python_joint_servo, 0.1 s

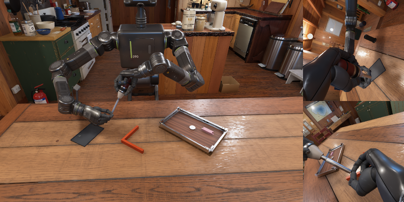R joints 56 54 -65 82 144 -53 -12, 481 -154 125, -45 81 -39, 88 48 -1, 0, tips 17 39 106, 19 51 108, 7 45 63, -10 43 56, -22 42 51. L joints 64 13 -45 96 89 -74 -61, 448 -99 236, 27 -45 -85, 50 82 -28, 27, tips 16 -26 124, 25 -67 125, 7 -69 125, -10 -43 56, -22 -42 51. Torso joints 251. Base. Camera 1194 1 658, -84 5 -54, 5 100 0
right.servo_j([0.980, 0.938, -1.132, 1.440, 2.507, -0.927, -0.213])
right.gripper.move(0.000)
right.move_thumb(0.017, 0.039, 0.106)
right.move_index(0.019, 0.051, 0.108)
right.move_middle(0.007, 0.045, 0.063)
right.move_ring(-0.010, 0.043, 0.056)
right.move_little(-0.022, 0.042, 0.051)
left.servo_j([1.114, 0.227, -0.791, 1.671, 1.551, -1.284, -1.066])
left.gripper.move(0.027)
left.move_thumb(0.016, -0.026, 0.124)
left.move_index(0.025, -0.067, 0.125)
left.move_middle(0.007, -0.069, 0.125)
left.move_ring(-0.010, -0.043, 0.056)
left.move_little(-0.022, -0.042, 0.051)
torso.move(0.251)
base.move(0.000, 0.000, 0.000)

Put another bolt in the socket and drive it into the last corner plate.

right.servo_j([0.980, 0.938, -1.133, 1.441, 2.506, -0.926, -0.213])
right.move_thumb(0.020, 0.055, 0.096)
right.move_index(0.023, 0.036, 0.097)
right.move_ring(-0.011, 0.043, 0.055)
right.move_little(-0.021, 0.041, 0.051)
left.servo_j([1.163, 0.196, -0.809, 1.595, 1.616, -1.375, -1.246])
left.gripper.move(0.012)
left.move_thumb(0.018, -0.056, 0.113)
left.move_index(0.021, -0.050, 0.120)
left.move_middle(0.006, -0.055, 0.119)
